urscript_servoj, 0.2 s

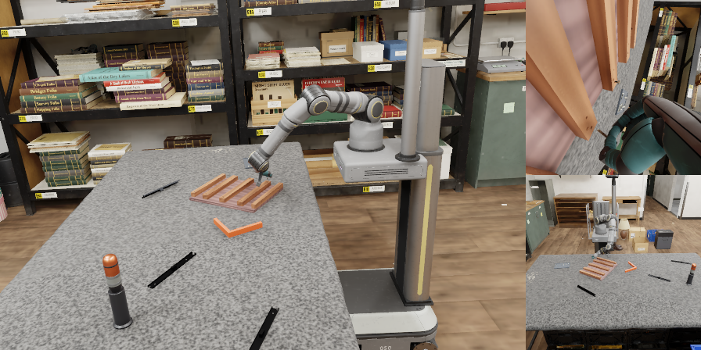R joints -36 68 -28 84 -31 62 72, 456 -56 52, -58 -50 -64, 65 -76 0, 0, tips 15 34 90, 16 44 91, 5 36 58. Torso joints 575. Base. Camera 436 1713 743, 2 -93 -36, -100 0 -6
servoj([-0.6199, 1.1851, -0.4887, 1.4657, -0.5348, 1.0902, 1.2526])
rq_move(255)
set_thumb([0.015, 0.034, 0.090])
set_index([0.016, 0.044, 0.091])
set_middle([0.005, 0.036, 0.058])
set_torso([0.575])
set_base([0.000, 0.000, 0.0000])

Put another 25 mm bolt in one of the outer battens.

servoj([-0.6193, 1.1922, -0.4866, 1.4600, -0.5332, 1.0905, 1.2550])
set_thumb([0.016, 0.035, 0.089])
set_index([0.016, 0.043, 0.091])
